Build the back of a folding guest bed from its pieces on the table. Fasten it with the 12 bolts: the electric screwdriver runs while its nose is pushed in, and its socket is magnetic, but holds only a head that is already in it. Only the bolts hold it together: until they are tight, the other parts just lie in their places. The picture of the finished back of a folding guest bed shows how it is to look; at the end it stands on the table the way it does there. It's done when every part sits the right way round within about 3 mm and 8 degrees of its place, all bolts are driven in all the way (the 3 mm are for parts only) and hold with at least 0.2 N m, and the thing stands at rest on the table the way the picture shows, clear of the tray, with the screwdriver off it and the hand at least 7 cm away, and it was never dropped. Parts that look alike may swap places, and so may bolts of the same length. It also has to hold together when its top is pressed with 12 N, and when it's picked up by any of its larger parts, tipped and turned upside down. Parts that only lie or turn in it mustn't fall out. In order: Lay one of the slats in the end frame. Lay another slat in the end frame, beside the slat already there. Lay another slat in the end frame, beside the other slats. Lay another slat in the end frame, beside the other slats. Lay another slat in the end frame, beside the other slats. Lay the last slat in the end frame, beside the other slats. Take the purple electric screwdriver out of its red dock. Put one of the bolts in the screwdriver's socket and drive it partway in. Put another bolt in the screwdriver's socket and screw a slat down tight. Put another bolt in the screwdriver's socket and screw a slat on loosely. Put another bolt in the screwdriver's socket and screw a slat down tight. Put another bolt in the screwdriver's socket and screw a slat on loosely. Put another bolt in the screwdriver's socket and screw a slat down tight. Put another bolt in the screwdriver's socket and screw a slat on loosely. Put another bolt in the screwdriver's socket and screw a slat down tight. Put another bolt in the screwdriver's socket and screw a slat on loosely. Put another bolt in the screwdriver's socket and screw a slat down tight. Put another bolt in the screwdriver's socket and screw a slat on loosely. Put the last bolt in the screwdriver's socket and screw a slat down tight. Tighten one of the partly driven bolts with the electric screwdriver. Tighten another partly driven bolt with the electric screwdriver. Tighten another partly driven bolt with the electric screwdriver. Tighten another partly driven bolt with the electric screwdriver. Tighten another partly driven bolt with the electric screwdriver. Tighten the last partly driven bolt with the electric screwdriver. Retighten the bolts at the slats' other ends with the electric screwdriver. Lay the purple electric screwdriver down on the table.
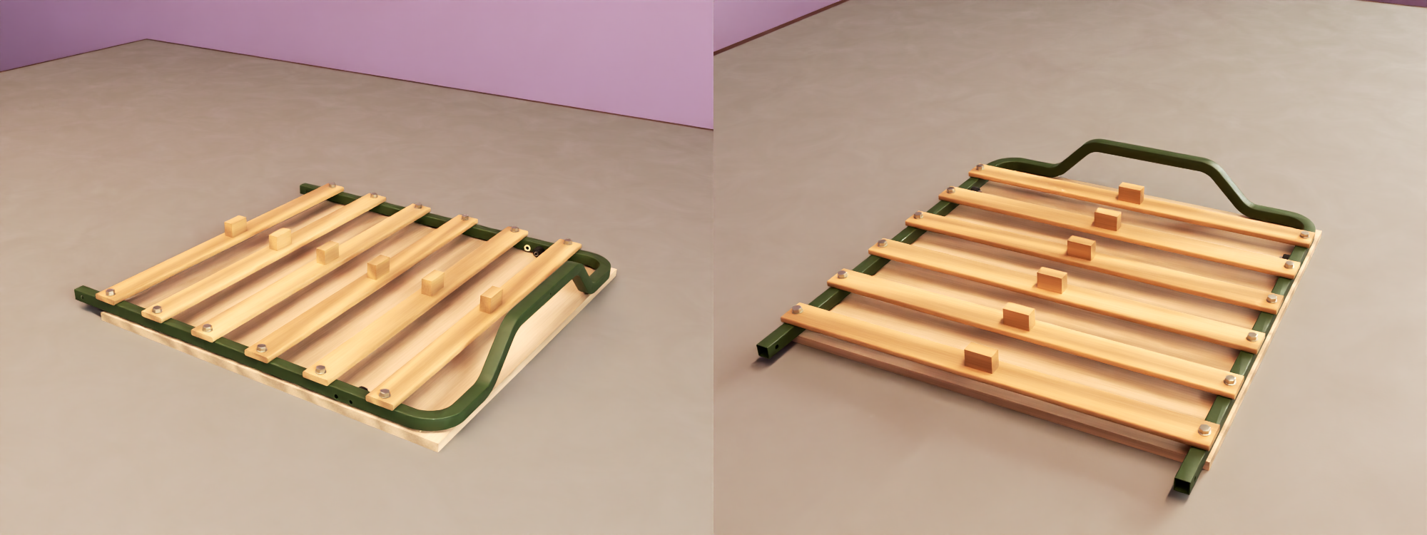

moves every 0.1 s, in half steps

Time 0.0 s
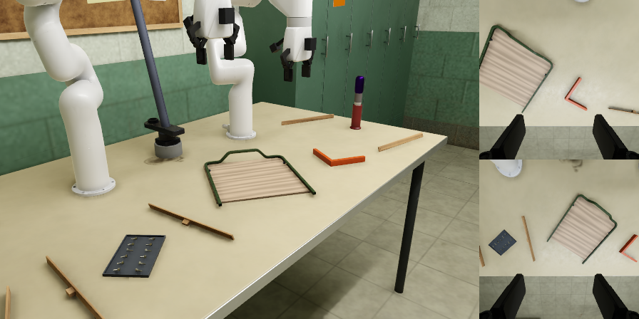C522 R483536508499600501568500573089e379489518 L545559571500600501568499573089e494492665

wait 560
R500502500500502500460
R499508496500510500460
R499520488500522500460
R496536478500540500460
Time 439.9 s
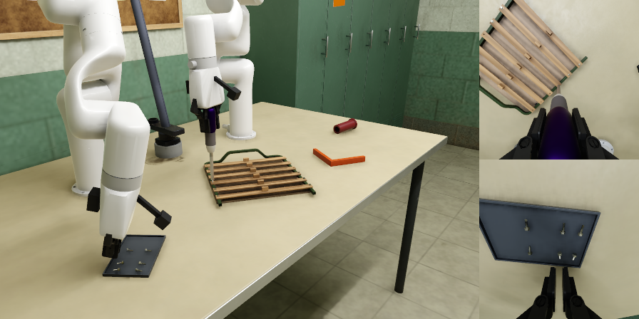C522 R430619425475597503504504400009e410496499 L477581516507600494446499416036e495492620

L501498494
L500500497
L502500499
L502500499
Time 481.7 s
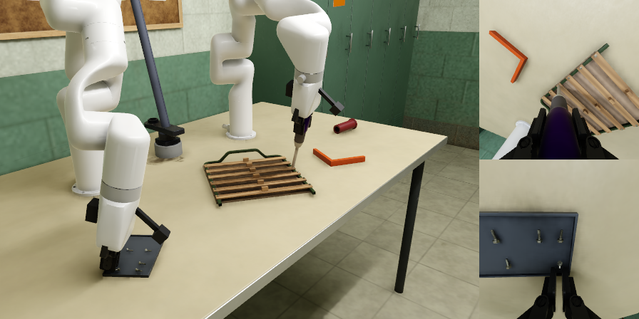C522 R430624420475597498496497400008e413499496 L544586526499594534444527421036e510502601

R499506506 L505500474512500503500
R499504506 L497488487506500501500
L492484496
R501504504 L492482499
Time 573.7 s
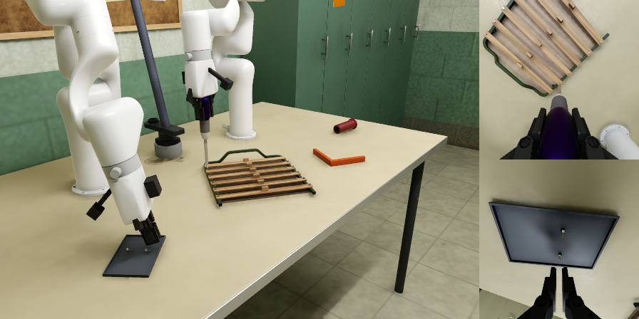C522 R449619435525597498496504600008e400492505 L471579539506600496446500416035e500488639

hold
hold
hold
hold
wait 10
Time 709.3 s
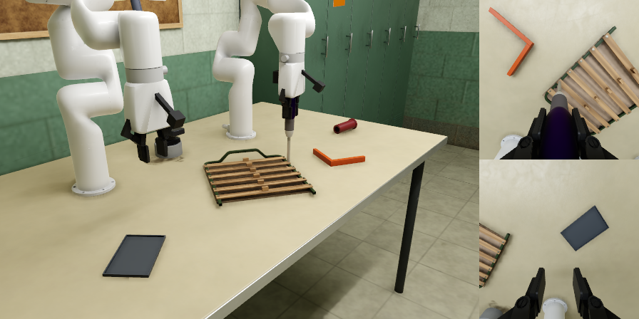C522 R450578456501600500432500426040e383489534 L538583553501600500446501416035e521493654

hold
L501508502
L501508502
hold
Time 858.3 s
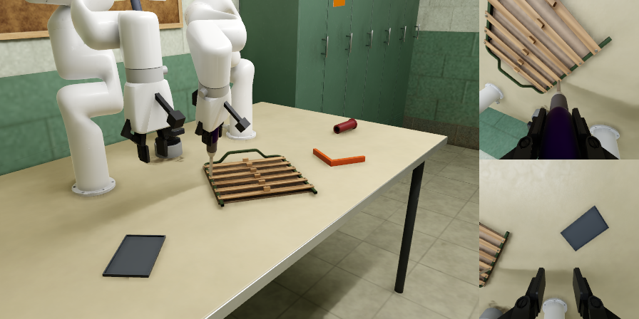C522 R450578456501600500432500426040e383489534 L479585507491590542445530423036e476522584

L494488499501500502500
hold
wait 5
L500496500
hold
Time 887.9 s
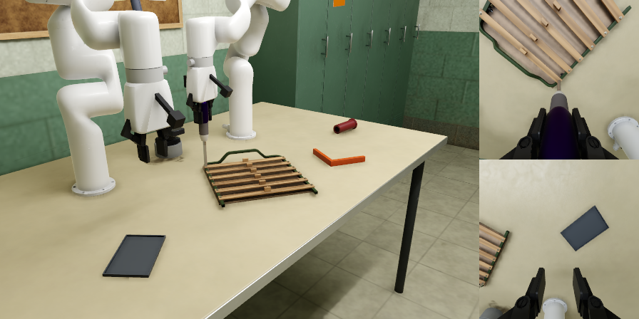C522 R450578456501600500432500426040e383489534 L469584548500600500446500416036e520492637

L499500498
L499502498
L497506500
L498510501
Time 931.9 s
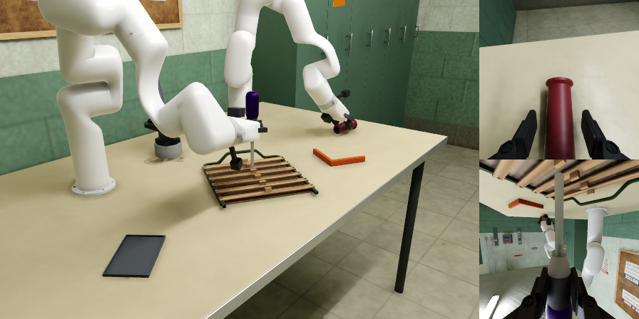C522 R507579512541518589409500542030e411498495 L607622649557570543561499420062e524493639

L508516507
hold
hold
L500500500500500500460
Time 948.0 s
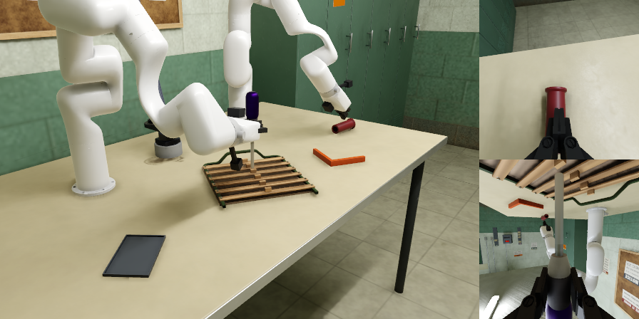C522 R507580512541518589409500542030e412498495 L606611648553574542560502420000e512490641

R486504488495500504500 L498490497498502507540
R470508475489500506500 L497478492494504512540
R451516460483500508500 L493464485490508520540
R438520452479500512500 L494450482488512527540
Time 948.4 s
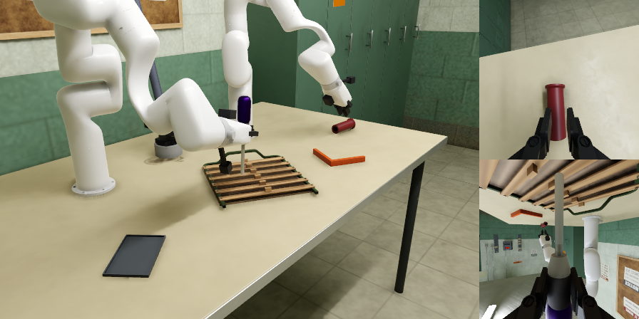C522 R500582506540528587409500542030e408496497 L605606646546581536556505418026e507489642

R432520449475500514500 L494444476485514529538
R432520449475500514500 L492444473485516532500
R429522444474500515500 L487438467479518539500
R423524440472500516500 L484428457475520542500
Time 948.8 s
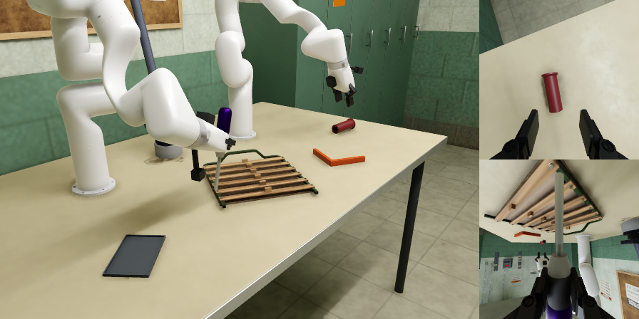C522 R484587495537548580410498543030e402492503 L603593640527594521544507411060e496488645

R418524440472502516500 L482424451472522542500
R414526438471502518500 L482430451472522539500
R415526439471500518500 L486446463478518530500
R419524434469500516500 L492464476486512521500
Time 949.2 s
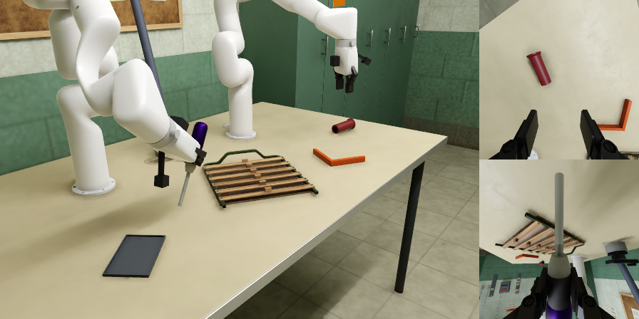C522 R466593482531567567411496545030e395490510 L600579631506600502530500405059e495489647

R418524437471502515500 L495486491494504512500
R417524435469502516500 L500494497
R414524438471502518500 L500500500498500501500
R415524439471502518500
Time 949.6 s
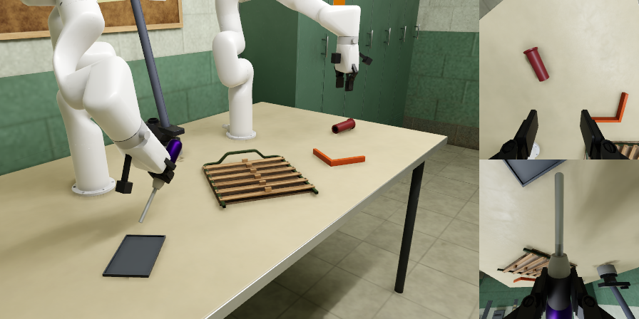C522 R448598470523583551412495547030e391489515 L599578630502600500529499404060e497488646

R411526435469502516500 L501500502
R414524435469502516500
R416524434469502516500
R417522433469502516500
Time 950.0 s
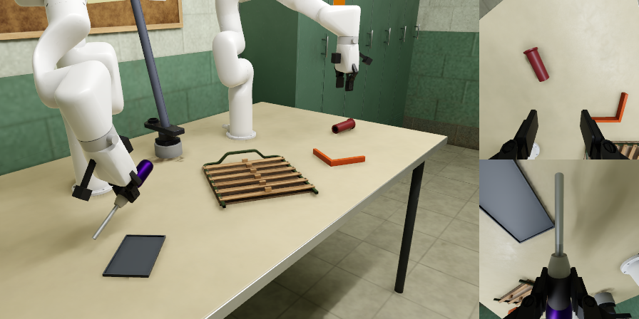C522 R430604456513594531413495550030e387488519 L599578630502600500529499404059e497488646

R420522436469502516500
R420520436468502515500
R420522436468502515500
R419524434468504515500
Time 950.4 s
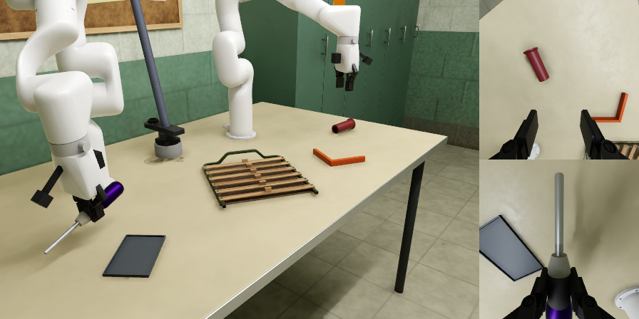C522 R415608445504599513415497552030e386488521 L599578630502600500529499404059e497488646

R421526437470504513500
R427526442473502511500
R443530453479502509500
R456536466485502507500
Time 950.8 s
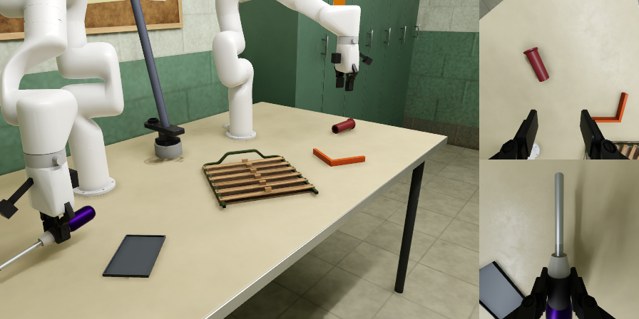C522 R400614433496600495416500554030e386489516 L599578630502600500529499404059e497488646

R478538482491500505500
R490538490
R499530496
R499518498
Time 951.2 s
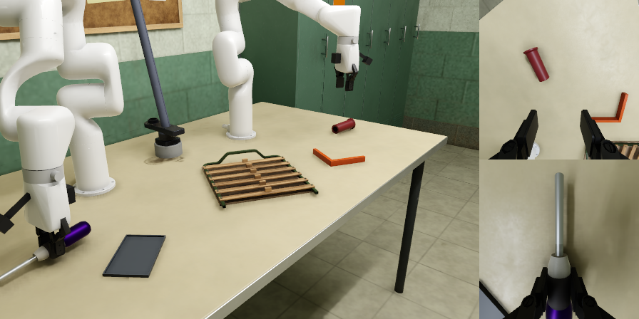C522 R397623430494599491416500554030e388490507 L599578630502600500529499404059e497488646

hold
hold
hold
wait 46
R500500500
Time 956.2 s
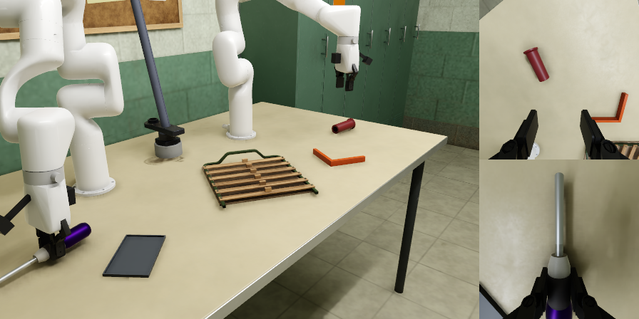C522 R397623430494599491416500554030e388490507 L599578630502600500529499404059e497488646

R499502498
R499506498
R502506499
R501506502
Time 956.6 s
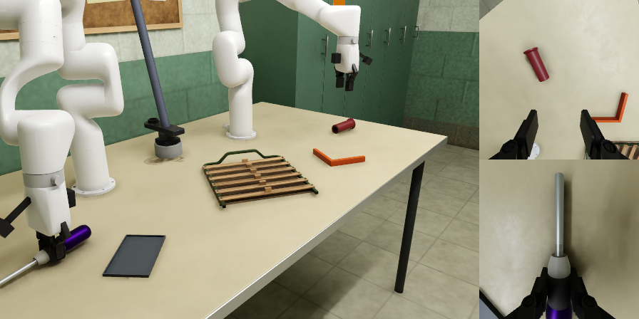C522 R397625430494599491416500555030e388490505 L599578630502600500529499404059e497488646

R502506499
R500506500
R500506500
R501504502
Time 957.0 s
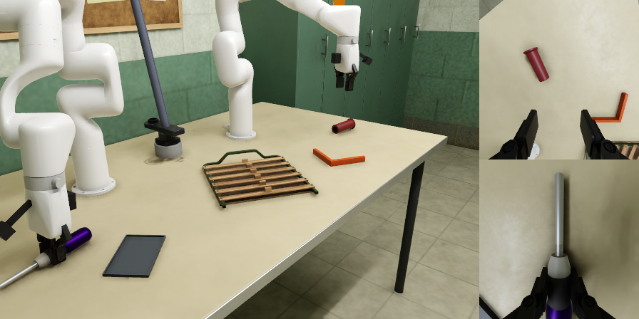C522 R397626430494599490416500554030e388491503 L599578630502600500529499404059e497488646

R501504502
R500500500
hold
hold
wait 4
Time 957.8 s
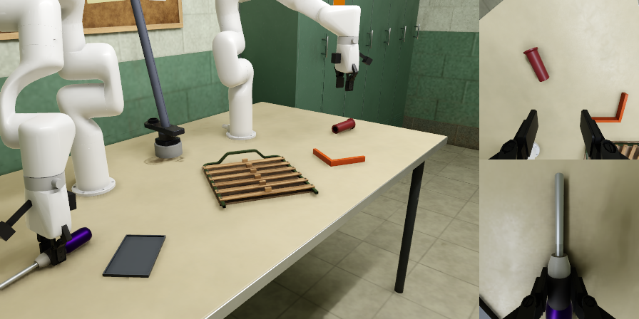C522 R397626430494599491416500554030e388491503 L599578630502600500529499404059e497488646

R501500502500500500526
hold
hold
hold
hold
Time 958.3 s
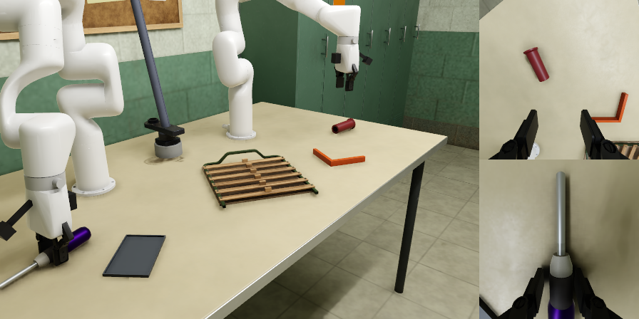C522 R397626430494599491416500554044e389491503 L599578630502600500529499404059e497488646

hold
hold
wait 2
R498498501
R498494501
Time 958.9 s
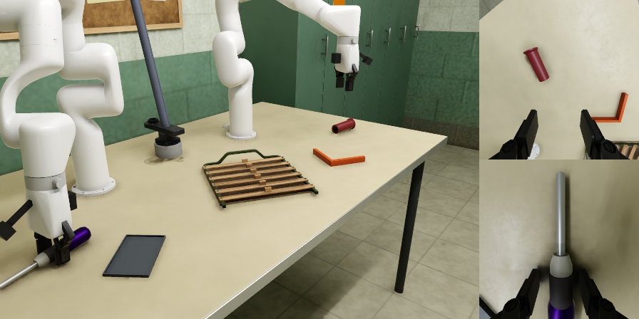C522 R397626430494599491416500554056e388491504 L599578630502600500529499404059e497488646

R500484500
R500472500
R500456500
R500446500
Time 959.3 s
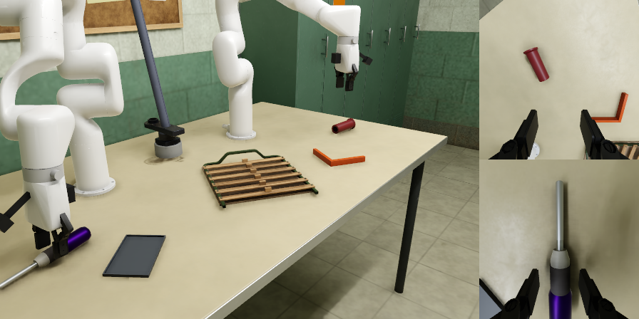C522 R397620430494599490416500554056e387489509 L599578630502600500529499404059e497488646

R502432496
R505422491
R510412487
R515408486
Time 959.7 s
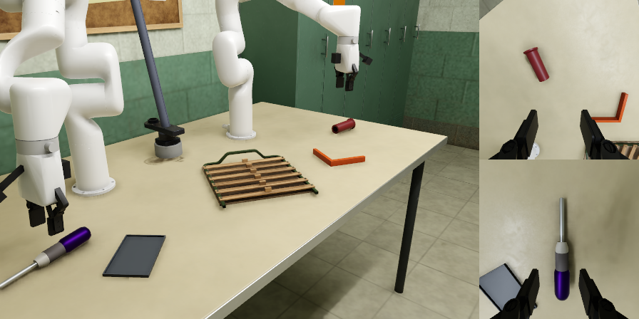C522 R397607429494599490416500554056e385488522 L599578630502600500529499404059e497488646

R518404484
R516414488503500500500
R513432490
R508454494
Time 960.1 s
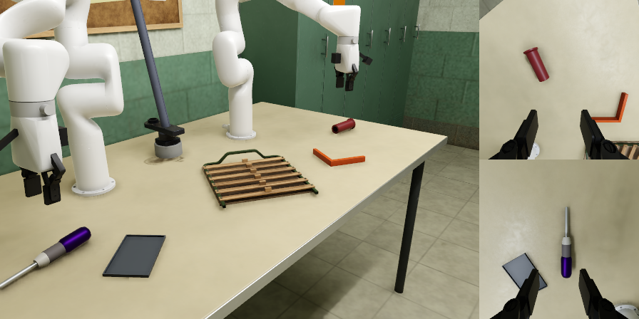C522 R401586426494599490416500554056e383489530 L599578630502600500529499404059e497488646

R506478498
hold
hold
hold
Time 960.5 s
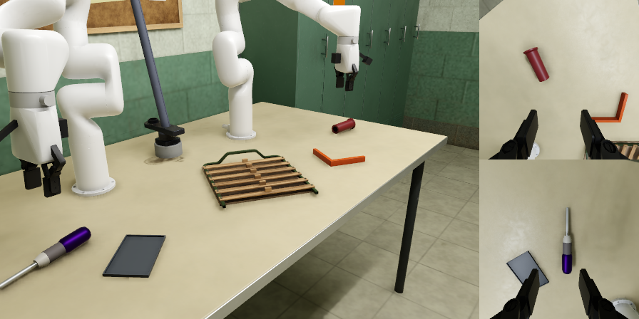C522 R401584426494599491416500554056e383489530 L599578630502600500529499404059e497488646

hold
hold
hold
hold
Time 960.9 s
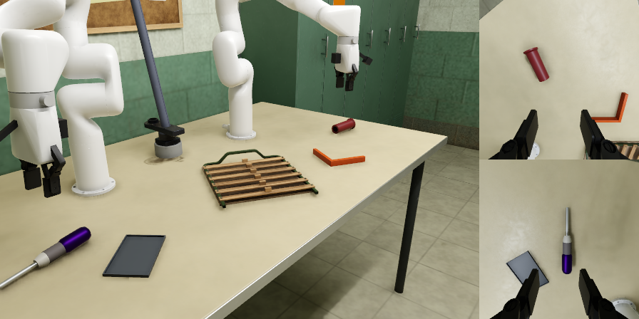C522 R401584426494599491416500554056e383489530 L599578630502600500529499404059e497488646

hold
hold
hold
hold
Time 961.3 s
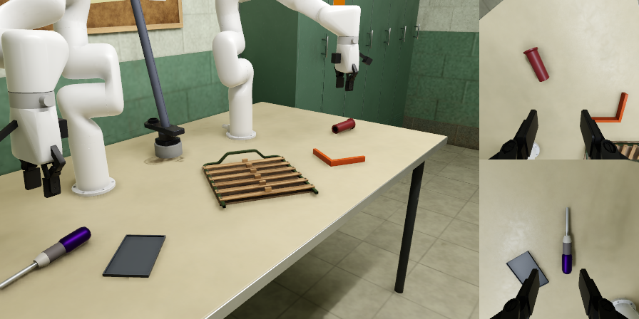C522 R401584426494599491416500554056e383489530 L599578630502600500529499404059e497488646

done
